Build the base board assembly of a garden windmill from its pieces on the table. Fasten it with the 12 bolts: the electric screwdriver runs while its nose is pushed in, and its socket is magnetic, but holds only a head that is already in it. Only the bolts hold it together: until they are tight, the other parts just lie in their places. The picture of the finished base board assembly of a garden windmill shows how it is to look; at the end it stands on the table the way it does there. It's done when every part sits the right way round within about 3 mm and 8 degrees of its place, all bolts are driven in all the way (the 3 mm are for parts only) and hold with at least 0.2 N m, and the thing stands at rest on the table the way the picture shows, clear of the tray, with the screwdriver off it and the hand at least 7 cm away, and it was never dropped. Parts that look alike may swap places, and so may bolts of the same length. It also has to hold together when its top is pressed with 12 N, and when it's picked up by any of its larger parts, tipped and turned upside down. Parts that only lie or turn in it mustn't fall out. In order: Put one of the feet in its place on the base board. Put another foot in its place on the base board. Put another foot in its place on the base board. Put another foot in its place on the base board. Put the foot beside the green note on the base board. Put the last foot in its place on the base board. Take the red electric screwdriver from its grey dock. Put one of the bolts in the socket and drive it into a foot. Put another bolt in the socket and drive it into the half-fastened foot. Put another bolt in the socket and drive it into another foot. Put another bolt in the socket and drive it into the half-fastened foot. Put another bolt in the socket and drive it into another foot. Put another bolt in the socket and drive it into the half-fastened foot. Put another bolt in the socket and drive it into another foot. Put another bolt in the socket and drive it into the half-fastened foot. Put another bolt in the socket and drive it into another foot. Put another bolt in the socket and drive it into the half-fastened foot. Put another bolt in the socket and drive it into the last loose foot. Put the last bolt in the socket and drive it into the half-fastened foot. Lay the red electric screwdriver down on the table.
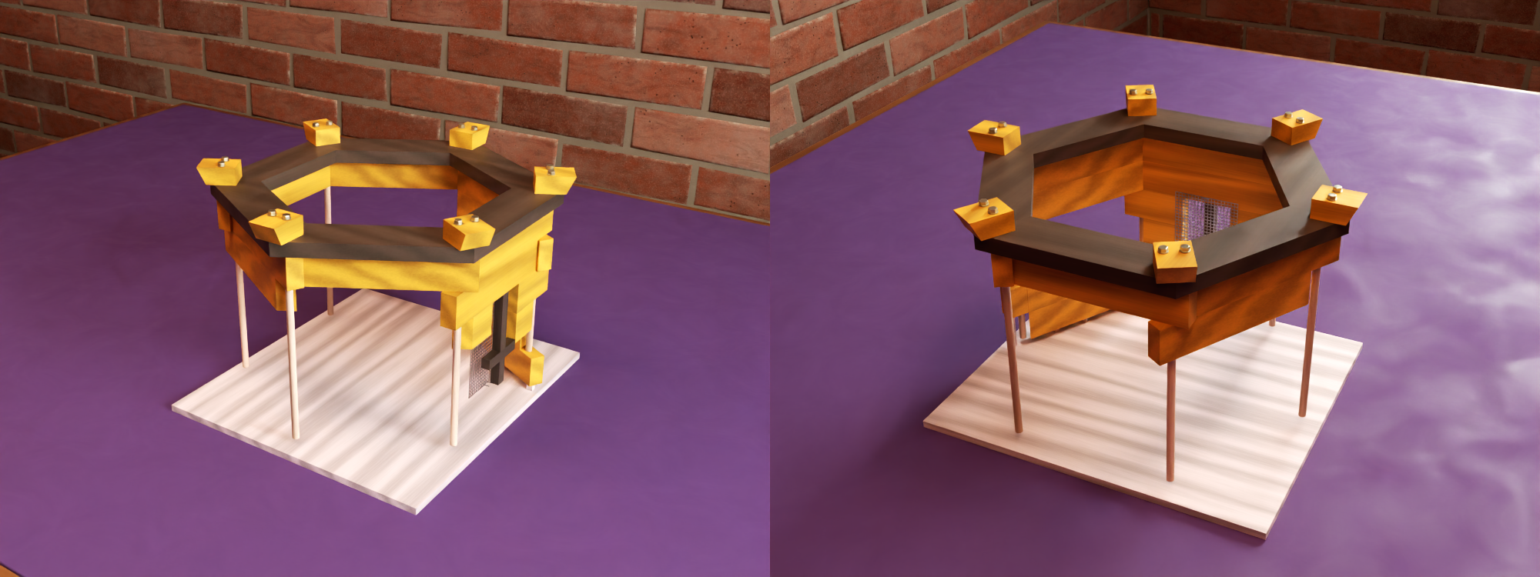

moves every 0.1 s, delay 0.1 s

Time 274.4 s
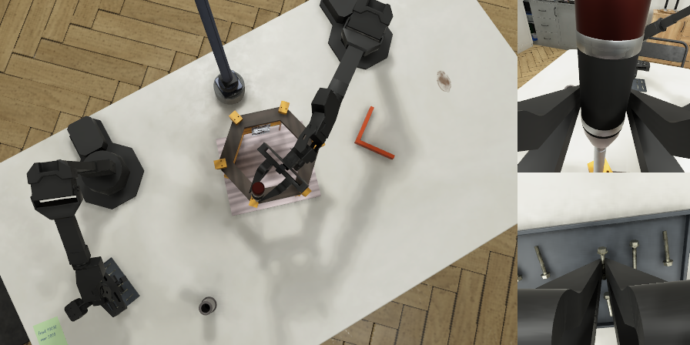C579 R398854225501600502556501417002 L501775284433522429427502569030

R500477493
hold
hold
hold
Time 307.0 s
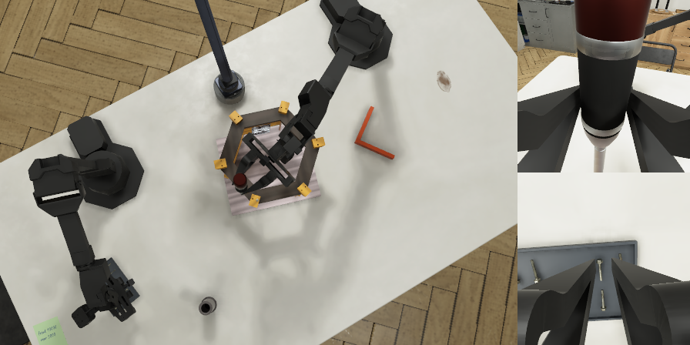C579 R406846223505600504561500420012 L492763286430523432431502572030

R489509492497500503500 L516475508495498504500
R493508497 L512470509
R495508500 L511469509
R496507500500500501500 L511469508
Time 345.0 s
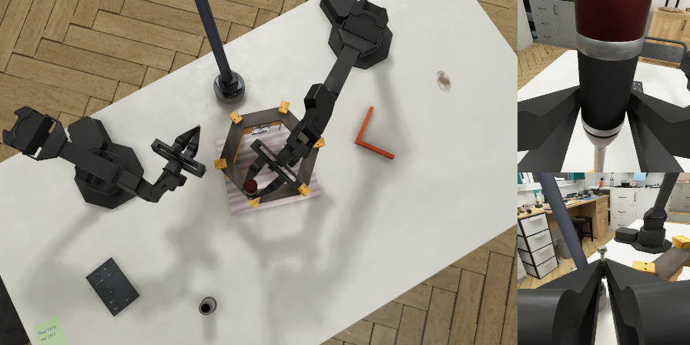C579 R464790331550513586587497450002 L497768285433523430428502569030

R501493501500501497500
R501494501500505498500 L498475505497501502500
R500496502501511498500 L492468510497503502500
R498498502501514499500 L479461520497507503500
R498498501501513499500 L464458532497511503500
R499497500501509499500 L453458545497515503500
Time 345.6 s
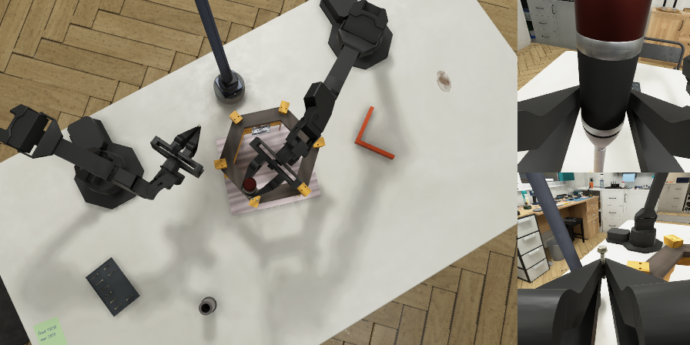C579 R465790331557512581582497443002 L495765286431523431429501571030

L448459556497517502500
R499496501 L452452564496518503500
L460440569494518504500
L468434571493517505500
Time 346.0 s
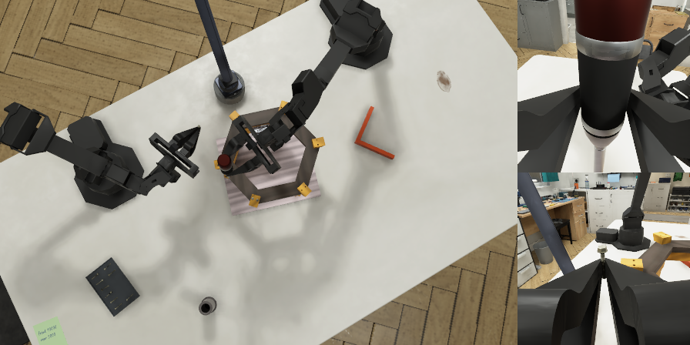C579 R465790331563512577577498437002 L479759300421524444442501582030

L475434571492516506500
L481445565493514506500
L485461556495511505500
L491475543497507504500
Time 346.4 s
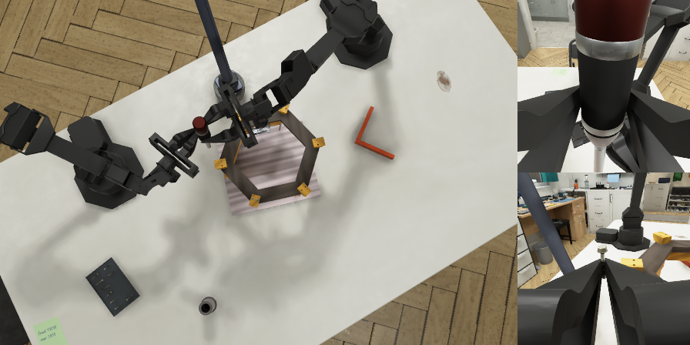C579 R465790331563512577577498437002 L467751318412523459458503591030

L496481531
L501478522
L505475517
L507473515496500505500
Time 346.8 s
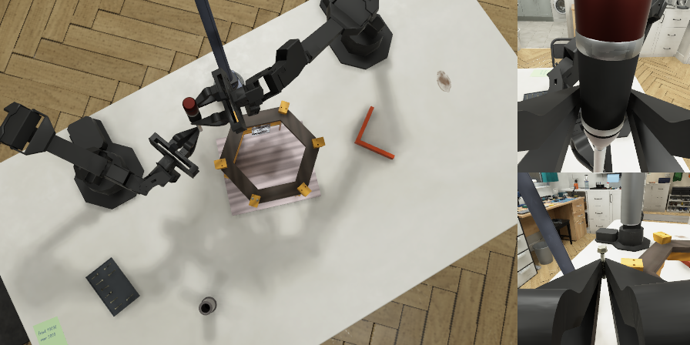C579 R464790331563512577577498437002 L462754328410524465464502593030

L507471513
L507470513
L506470512
hold
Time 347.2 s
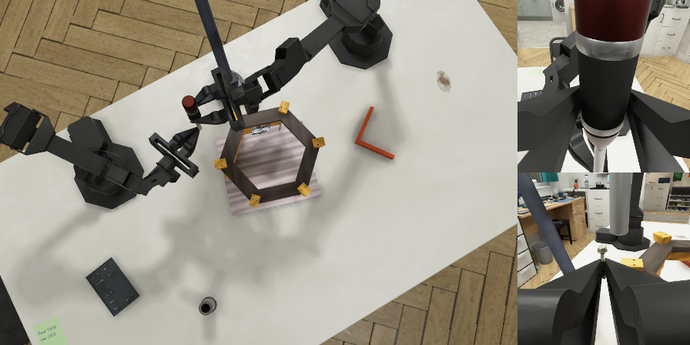C579 R464791331563512577577498437002 L462755329410524465464502593030

hold
hold
hold
hold
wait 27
